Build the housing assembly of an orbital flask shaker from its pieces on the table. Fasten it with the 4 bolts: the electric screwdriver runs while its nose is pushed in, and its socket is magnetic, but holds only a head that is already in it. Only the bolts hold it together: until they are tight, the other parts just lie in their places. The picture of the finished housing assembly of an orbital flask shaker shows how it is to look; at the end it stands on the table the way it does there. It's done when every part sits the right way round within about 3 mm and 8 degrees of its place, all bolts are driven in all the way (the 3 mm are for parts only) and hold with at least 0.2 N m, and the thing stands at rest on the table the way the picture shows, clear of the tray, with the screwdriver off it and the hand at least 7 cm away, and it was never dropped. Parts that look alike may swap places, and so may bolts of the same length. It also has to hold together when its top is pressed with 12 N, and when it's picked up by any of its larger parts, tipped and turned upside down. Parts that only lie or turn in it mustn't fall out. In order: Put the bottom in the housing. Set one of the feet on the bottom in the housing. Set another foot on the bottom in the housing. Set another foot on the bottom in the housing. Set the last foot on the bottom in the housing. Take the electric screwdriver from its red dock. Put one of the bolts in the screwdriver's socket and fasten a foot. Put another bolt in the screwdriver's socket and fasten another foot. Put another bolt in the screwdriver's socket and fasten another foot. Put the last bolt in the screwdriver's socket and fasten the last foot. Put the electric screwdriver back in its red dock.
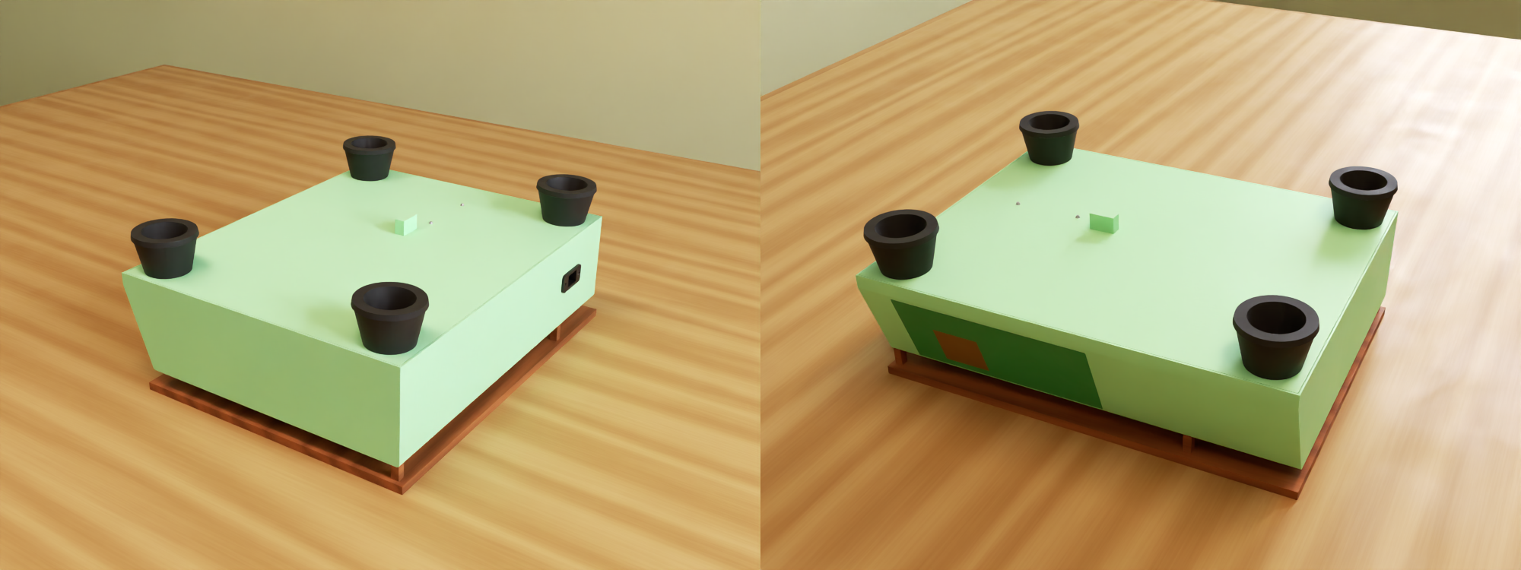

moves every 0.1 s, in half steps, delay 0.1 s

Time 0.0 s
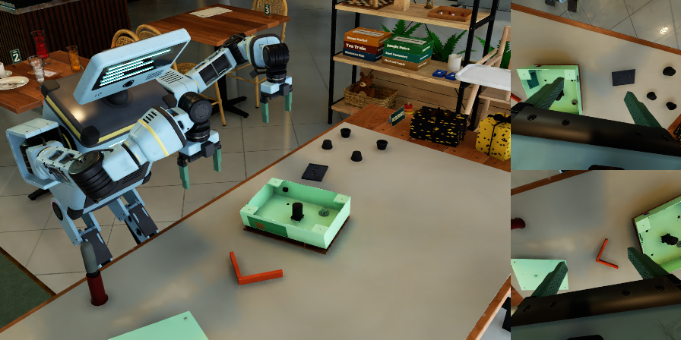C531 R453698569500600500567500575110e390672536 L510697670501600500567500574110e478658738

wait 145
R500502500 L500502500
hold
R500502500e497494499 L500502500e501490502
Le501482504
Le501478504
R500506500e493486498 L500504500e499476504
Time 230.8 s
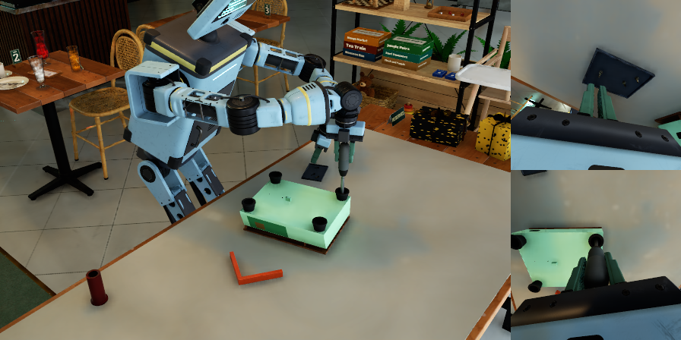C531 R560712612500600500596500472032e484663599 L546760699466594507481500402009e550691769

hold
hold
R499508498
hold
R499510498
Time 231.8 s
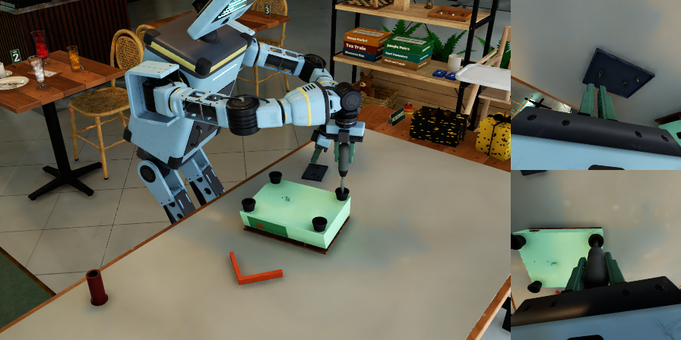C531 R560712612501600500596499472032e484663599 L546760699466594507481500402009e550691769

R498510494
R501508496
R503508497
hold
R502510499
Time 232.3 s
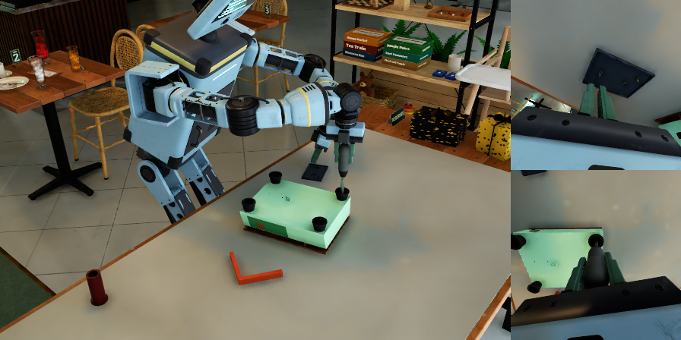C531 R560713612500600501596500472032e484663599 L546760699466594507481500402009e550692769

R500508500
hold
R497510499
hold
R499508496
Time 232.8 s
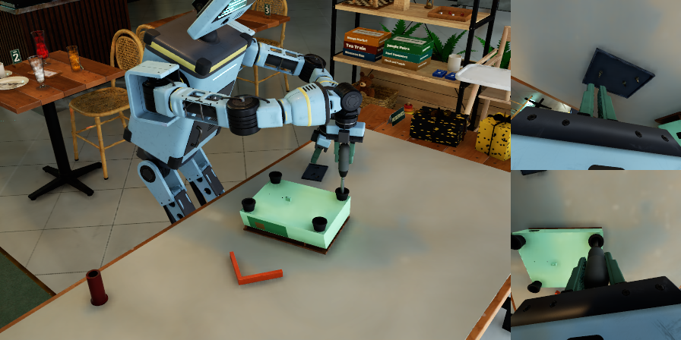C531 R560713612500600500596500472032e484663599 L546760699466594507481500402009e550691769

hold
hold
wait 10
R499506498
R499502498
R501500497
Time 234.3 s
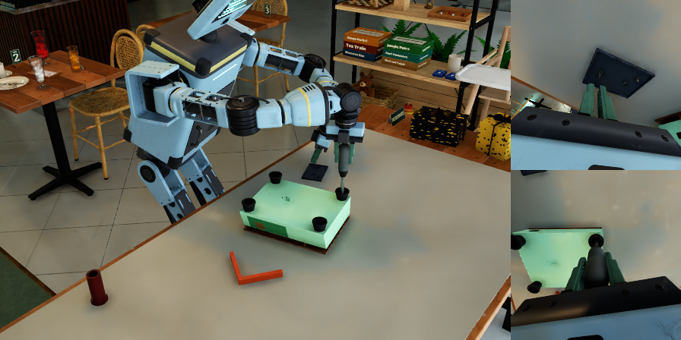C531 R560713612501600501596500472032e484663599 L546760699466594507481500402009e550692769

R501500496
R499500496
hold
hold
hold
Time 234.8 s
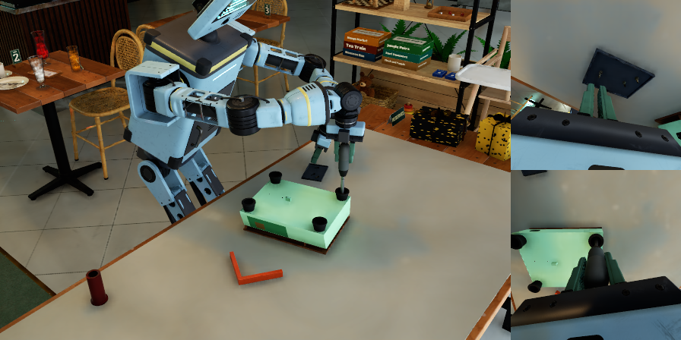C531 R560712612500600501596500472032e484663599 L546760699466594507481500402009e550692769

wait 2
R499504498
R499508498
hold
R501510497
hold
R499510498
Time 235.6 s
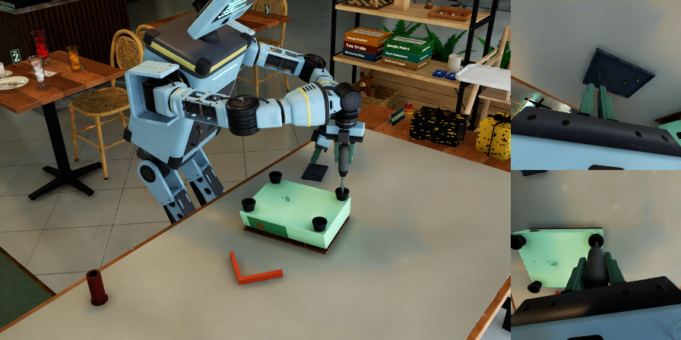C531 R560713612500600501596500472032e484663599 L546760699466594507481500402009e550691769

hold
hold
R501510497498500501500
hold
R499512498
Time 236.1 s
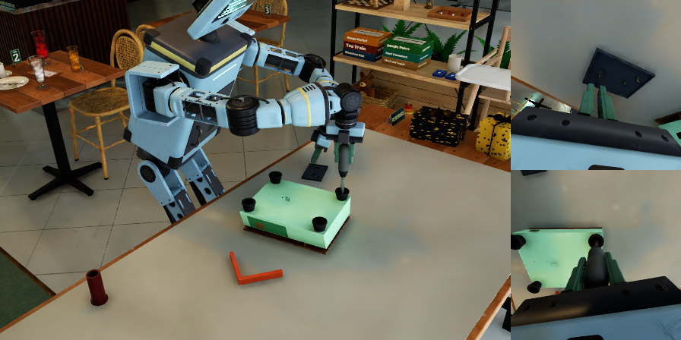C531 R560713612500600501596500472032e484664599 L546761699466594507481500402009e550692769

hold
hold
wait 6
R501512497
hold
hold
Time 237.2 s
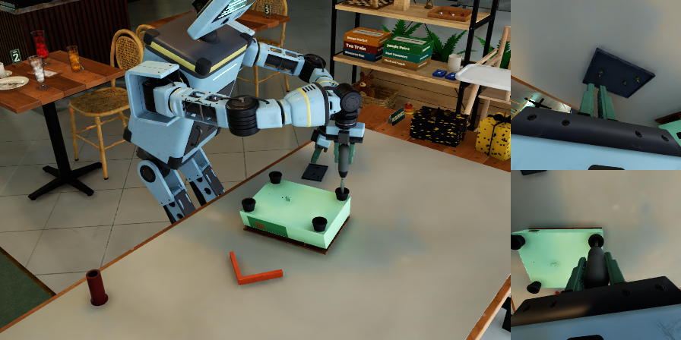C531 R560713612500600501596500472032e484664599 L546760699466594507481500402009e550692769

hold
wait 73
L502506499500502500500
L502510499500504500500
L499512498500506500500
L499510498500506500500
